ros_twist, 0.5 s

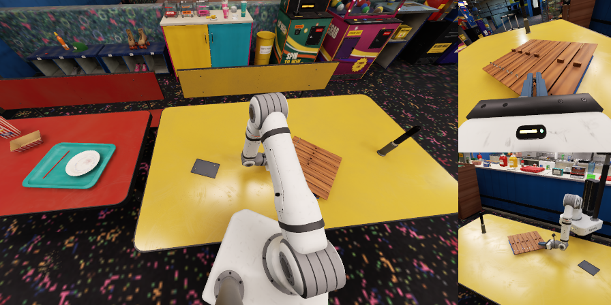R 526 59 61, 45 -85 -26, -89 -44 -10, 6. Base. Head 22 55. Camera -9 178 785, 53 22 -82, 38 -92 0

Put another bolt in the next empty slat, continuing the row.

twist: {linear: {x: 0.003, y: 0.000, z: -0.007}, angular: {x: 0.01, y: -0.02, z: 0.00}}
gripper: {position: 0.000}
cmd_vel: {linear: {x: 0.000, y: 0.000}, angular: {z: 0.000}}
head: {pan: 0.00, tilt: 0.00}
